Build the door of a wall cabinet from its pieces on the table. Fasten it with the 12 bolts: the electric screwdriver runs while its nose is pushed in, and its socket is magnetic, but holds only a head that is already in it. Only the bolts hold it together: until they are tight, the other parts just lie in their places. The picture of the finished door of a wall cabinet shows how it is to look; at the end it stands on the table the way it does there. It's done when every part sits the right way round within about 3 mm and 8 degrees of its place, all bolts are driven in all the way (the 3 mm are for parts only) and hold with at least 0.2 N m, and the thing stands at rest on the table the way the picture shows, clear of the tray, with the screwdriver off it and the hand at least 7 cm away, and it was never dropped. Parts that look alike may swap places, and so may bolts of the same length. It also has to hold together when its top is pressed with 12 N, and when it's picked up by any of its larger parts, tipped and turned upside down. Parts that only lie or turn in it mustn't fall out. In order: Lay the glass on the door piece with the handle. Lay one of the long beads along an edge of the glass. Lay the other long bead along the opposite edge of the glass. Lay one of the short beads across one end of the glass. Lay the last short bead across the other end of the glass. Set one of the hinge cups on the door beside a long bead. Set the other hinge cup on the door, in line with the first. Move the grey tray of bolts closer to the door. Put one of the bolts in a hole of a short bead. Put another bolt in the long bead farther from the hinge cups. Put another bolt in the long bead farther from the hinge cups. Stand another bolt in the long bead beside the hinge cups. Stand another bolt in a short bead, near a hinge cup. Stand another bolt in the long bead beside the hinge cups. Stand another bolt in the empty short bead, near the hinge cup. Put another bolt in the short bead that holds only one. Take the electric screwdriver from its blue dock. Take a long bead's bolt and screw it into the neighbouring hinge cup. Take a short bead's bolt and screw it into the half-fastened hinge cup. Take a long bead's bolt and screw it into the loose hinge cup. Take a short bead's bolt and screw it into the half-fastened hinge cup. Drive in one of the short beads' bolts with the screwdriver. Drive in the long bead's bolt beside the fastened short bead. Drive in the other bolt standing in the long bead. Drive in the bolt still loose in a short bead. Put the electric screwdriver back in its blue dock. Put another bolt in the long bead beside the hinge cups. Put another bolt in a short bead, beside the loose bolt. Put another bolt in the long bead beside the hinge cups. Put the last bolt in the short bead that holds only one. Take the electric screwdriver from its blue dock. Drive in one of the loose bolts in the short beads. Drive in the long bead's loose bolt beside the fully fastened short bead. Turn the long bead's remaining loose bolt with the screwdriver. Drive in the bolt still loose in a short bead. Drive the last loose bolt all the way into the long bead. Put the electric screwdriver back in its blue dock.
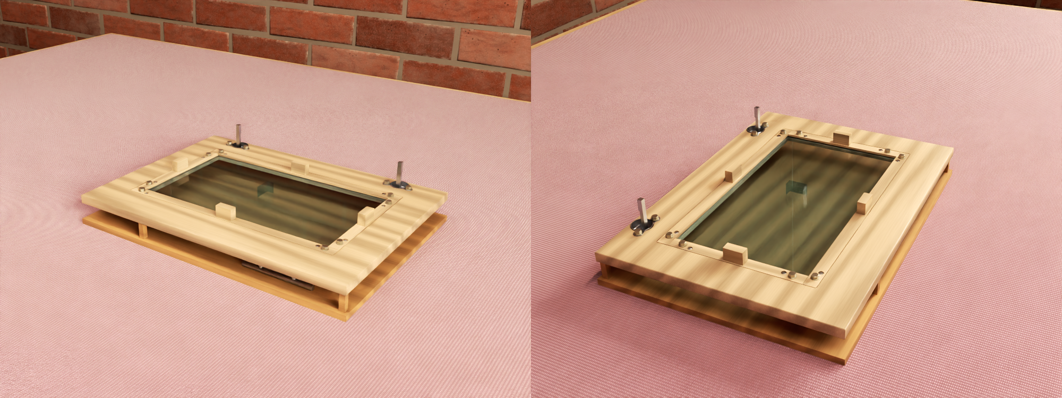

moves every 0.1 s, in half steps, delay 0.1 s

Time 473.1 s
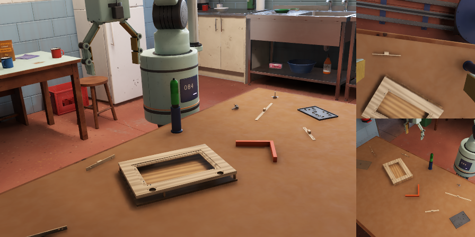C520 R445567560501600501570499571176e468393634

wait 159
R500502500
R500510500e500510500
R500522500e500524500
R500536500e501536502
R500546500e501546502
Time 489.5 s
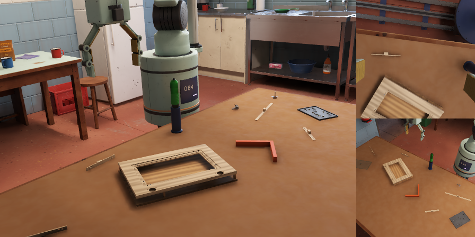C520 R445570560501600501570498571176e468397634

R500556500e501556502
R500562500e501564504
R500566500e502572506
R500568500e503578512
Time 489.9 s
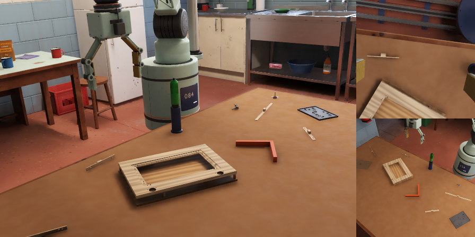C520 R445581560501600501570499571176e467406633

R500566500e506584519
R499564498e507586525
R499558498e509586531
R500550500e512582534
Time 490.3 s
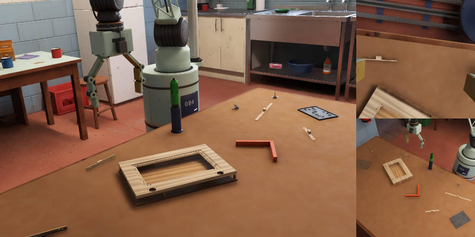C520 R445595560501600501570499571176e466417630

R500538500e513572538
R500526500e513560538
Re510544535
Re508528527
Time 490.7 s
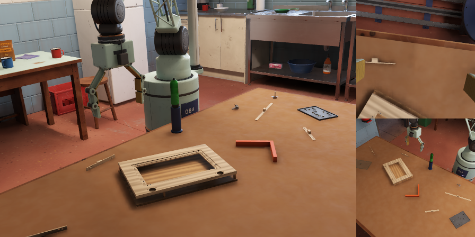C520 R445604560501600501570499571176e467428632

hold
hold
R499502498
hold
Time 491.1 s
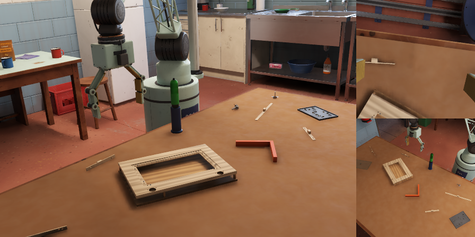C520 R445604560501600501570499571176e468430634

hold
hold
B500500501
B500498506
B500494514
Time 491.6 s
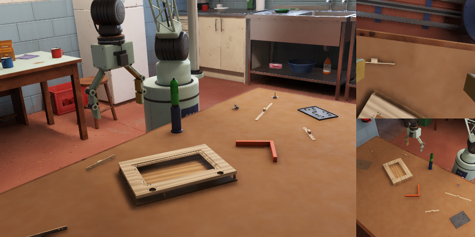C520 R445604560501600501570499572176e468430634

B500490524
B500486533
B499483542
B499479550
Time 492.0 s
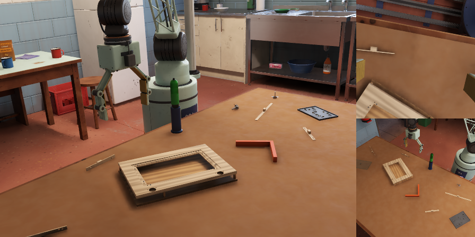C520 R453604555501600501565499576176e470430630

B498476557
B496473563
B495471569
B493468574
